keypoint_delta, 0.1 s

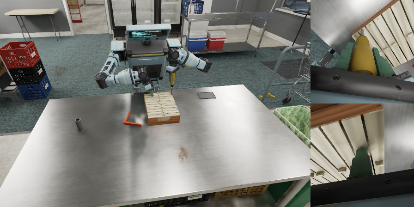R -26 829 1234, 34 94 3, -14 1 99, 0. L 134 697 1259, 1 100 -1, -66 0 -75, 37. Base. Camera 1681, 0 60 80, 100 0 0

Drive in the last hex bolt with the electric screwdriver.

R501503499499500501499500501 L500503500508500507495500493 B500500500
